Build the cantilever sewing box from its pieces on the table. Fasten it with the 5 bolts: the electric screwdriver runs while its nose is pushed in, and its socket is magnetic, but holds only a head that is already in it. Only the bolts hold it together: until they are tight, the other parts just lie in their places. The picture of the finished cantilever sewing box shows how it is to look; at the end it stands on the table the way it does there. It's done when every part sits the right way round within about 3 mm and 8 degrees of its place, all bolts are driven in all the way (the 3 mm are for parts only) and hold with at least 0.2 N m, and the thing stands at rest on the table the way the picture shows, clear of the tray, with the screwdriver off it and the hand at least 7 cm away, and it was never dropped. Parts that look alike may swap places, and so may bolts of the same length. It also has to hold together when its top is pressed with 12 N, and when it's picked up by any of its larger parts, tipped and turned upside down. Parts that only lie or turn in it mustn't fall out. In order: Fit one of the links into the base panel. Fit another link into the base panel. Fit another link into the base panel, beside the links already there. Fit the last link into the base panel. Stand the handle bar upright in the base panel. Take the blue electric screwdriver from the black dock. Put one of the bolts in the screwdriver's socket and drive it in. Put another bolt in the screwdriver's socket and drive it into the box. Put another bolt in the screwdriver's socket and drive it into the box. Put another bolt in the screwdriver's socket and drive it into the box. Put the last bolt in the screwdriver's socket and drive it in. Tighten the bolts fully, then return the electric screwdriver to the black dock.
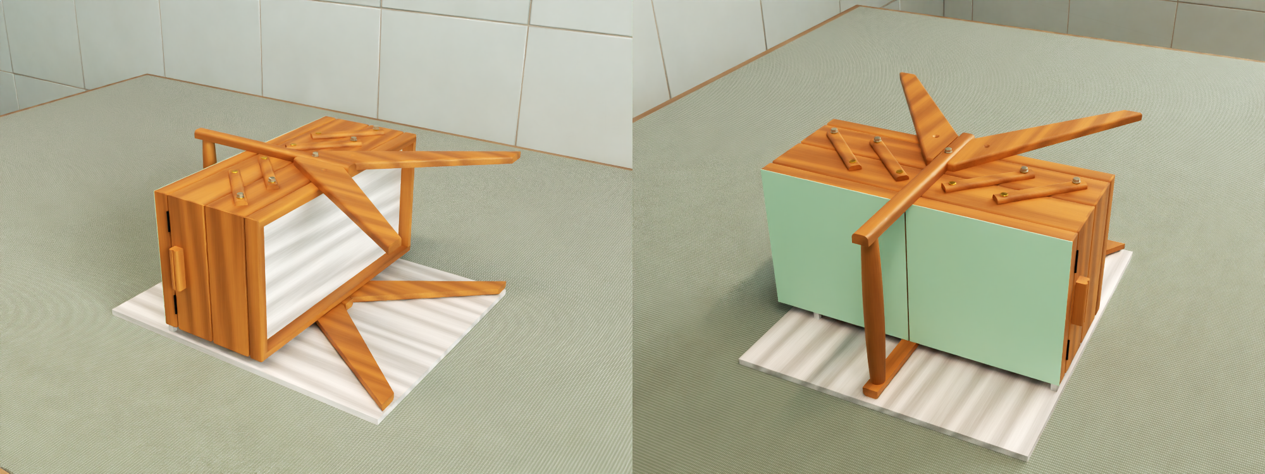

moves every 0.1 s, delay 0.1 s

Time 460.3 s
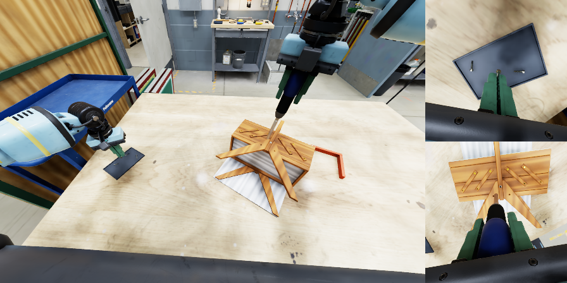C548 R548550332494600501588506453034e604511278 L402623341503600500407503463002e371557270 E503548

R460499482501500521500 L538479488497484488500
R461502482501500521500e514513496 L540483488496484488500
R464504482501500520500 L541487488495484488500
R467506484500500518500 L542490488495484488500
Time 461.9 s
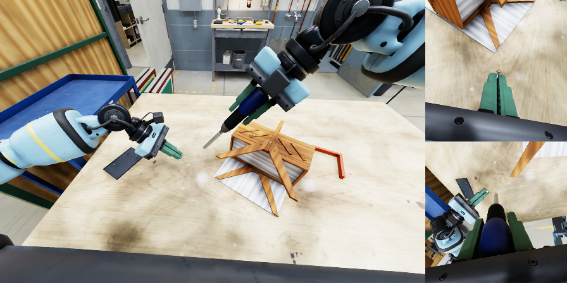C548 R515552316444583503572551454034e612522278 L474600322568573495485507401002e377562276 E503548

L529480494495495495500
L523480496
L516484498
L510490498500500500500
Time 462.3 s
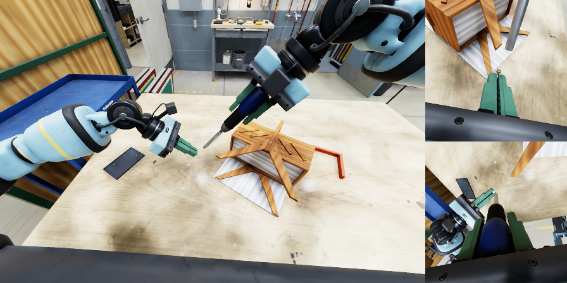C548 R515552316444583503572551454034e612522278 L487591319574567494493499400002e382562281 E503548

L504495499
hold
L500500500
hold
hold
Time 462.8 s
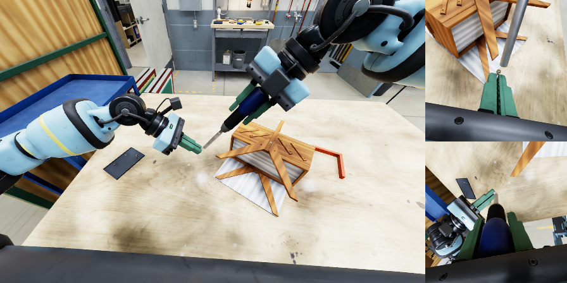C548 R515552316444583503572551454034e612522278 L490588319574567494493499400002e384562282 E503548

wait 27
L501499499
L502497497
L503496497
L503496498
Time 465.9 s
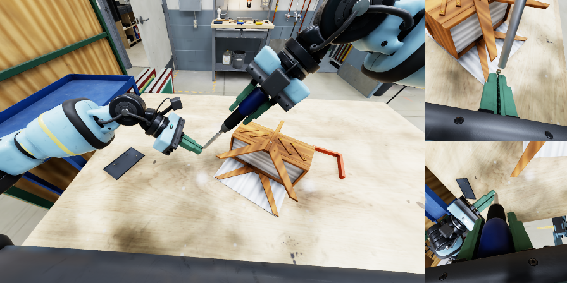C548 R515552316444583503572551454034e612522278 L490587318574567495493500400002e384561282 E503548

L502497499
L501498500
L500498500
L500498501
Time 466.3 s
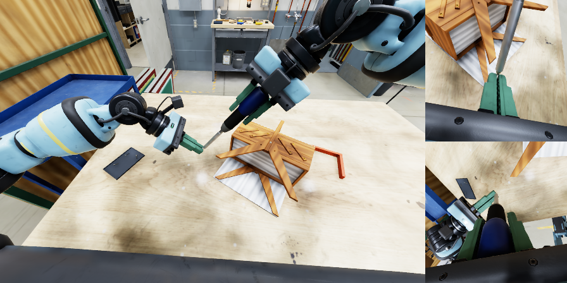C548 R515552316444583503572551454034e612522278 L491586318573568494493499400002e385561283 E503548

hold
L500499499
hold
R500500500 L501500499
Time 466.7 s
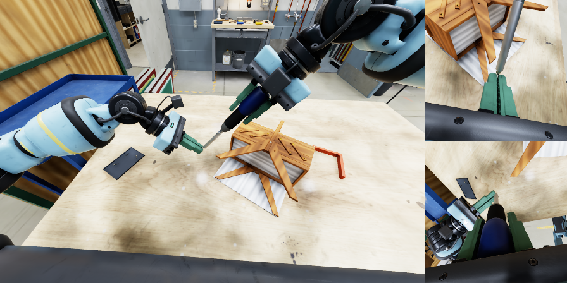C548 R515552316443582503572551454034e612522278 L491586317573568494493499400002e384561283 E503548

L502500500
L502500500
L501500501
hold
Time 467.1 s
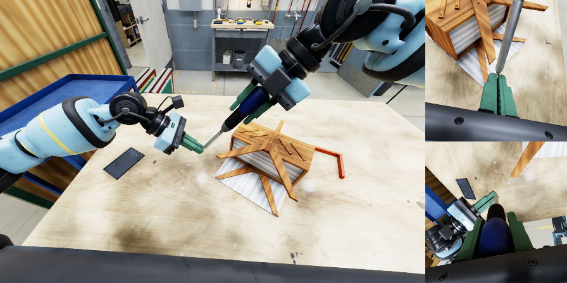C548 R515552316444583503572551454034e612522278 L491586318573568494493499400002e385561283 E503548

L500499501
L500498500
hold
L500498499
